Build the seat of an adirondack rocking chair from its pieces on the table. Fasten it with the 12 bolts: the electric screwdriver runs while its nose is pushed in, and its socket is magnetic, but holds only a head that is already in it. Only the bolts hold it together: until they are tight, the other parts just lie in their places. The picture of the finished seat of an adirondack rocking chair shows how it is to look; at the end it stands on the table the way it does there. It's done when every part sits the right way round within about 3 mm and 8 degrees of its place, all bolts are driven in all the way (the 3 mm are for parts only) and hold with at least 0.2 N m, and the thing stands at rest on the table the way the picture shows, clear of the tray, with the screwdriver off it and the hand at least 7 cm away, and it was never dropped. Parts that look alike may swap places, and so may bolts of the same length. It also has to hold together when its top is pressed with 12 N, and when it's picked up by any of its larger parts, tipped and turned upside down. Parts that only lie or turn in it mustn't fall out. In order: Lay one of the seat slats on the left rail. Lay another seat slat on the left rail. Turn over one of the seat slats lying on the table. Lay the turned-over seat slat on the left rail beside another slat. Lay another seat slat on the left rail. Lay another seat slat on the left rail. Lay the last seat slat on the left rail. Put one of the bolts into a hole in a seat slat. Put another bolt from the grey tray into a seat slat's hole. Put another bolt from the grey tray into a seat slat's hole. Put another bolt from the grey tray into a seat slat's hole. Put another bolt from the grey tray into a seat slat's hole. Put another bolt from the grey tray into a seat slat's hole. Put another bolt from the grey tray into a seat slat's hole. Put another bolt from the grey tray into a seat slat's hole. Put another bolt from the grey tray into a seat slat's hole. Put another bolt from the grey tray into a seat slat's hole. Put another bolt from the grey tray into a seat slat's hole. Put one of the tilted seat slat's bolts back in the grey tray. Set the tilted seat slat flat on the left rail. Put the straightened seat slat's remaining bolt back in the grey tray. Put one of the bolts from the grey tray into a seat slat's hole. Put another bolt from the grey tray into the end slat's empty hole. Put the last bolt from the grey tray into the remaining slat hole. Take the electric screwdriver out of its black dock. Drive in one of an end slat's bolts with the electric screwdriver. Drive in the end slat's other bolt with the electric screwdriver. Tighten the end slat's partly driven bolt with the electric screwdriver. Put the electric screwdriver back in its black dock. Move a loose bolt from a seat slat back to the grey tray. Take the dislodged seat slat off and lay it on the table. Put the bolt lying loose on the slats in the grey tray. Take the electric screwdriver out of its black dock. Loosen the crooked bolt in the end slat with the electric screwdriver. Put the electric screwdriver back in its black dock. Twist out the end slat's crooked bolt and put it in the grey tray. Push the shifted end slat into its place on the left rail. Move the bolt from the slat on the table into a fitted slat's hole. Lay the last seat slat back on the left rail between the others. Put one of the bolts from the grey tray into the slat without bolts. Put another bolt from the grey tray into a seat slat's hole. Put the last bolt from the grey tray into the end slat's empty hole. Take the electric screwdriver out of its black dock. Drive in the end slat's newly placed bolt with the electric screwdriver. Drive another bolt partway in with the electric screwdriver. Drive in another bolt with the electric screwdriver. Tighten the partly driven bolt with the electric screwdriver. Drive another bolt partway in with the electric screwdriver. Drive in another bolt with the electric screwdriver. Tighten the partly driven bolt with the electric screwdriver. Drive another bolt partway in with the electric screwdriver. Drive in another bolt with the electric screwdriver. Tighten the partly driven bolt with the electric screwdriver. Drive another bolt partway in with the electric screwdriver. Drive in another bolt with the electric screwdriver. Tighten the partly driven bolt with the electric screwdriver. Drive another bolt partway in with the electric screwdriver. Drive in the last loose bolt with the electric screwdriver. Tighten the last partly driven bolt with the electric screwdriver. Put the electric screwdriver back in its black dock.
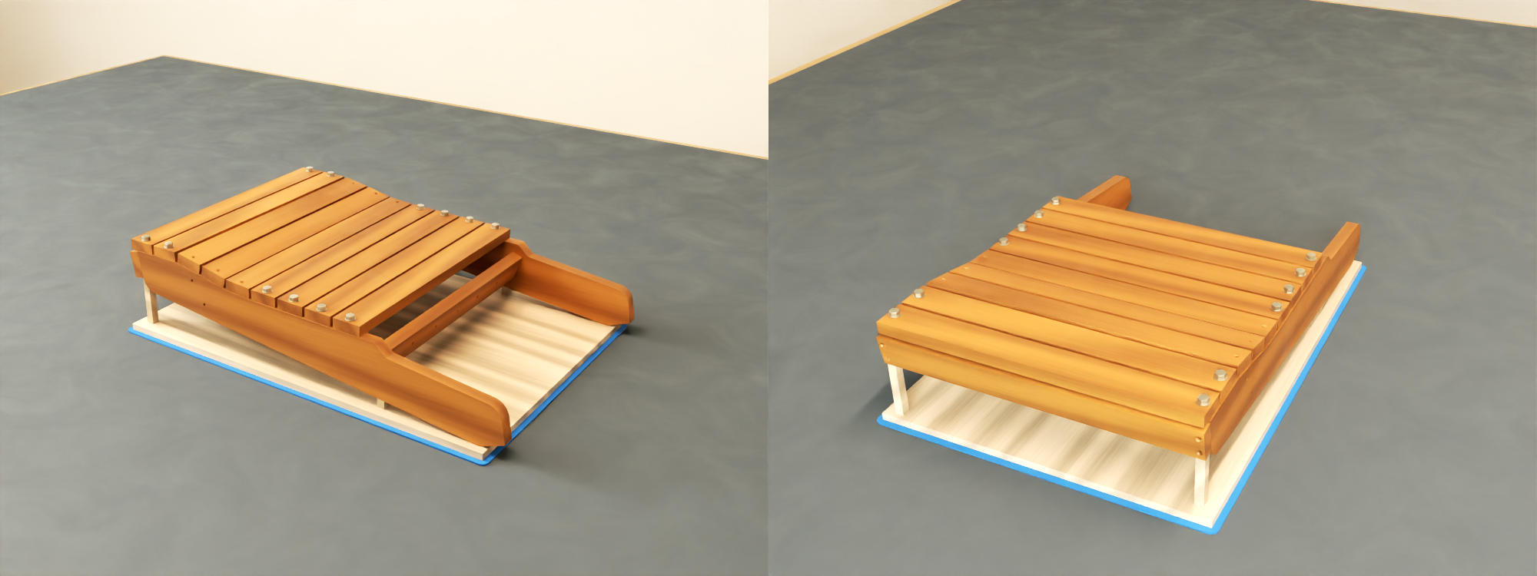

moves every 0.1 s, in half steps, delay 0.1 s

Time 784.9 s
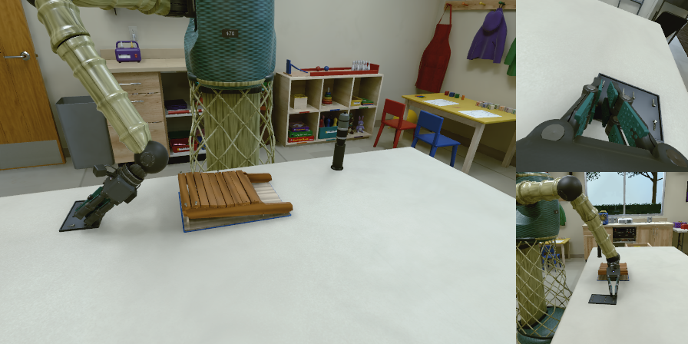C526 R388619430425562475469500595012e370484477

R498498506
R500498506
R500498506
hold
